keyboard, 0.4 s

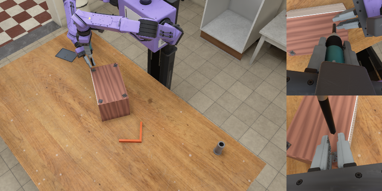R -311 1123 1042, 48 58 -66, -81 0 -59, 16. L -304 985 1026, 0 100 1, 3 -1 100, 31. Base. Camera 2122, 0 81 59, 100 0 0

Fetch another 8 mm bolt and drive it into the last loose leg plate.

R> a3 r4 w3 L> d1 r3 s1 x31
